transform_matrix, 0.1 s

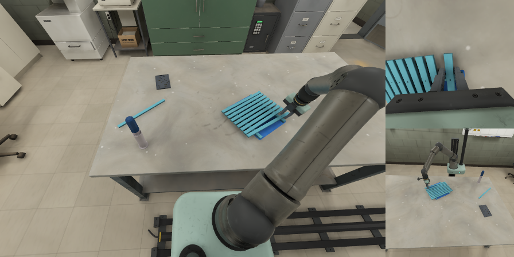R 539 -375 30, 14 5 -99, -86 -48 -14, 21. Base. Camera 5 149 670, 57 -1 -82, -2 -100 0
matrix: 0.485 -0.864 0.138 0.539 -0.874 -0.483 0.047 -0.375 0.026 -0.144 -0.989 0.030; gripper: 0.021
base: 0.000 0.000 0.000

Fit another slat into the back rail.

matrix: 0.482 -0.845 0.233 0.539 -0.876 -0.473 0.096 -0.375 0.029 -0.251 -0.968 0.033
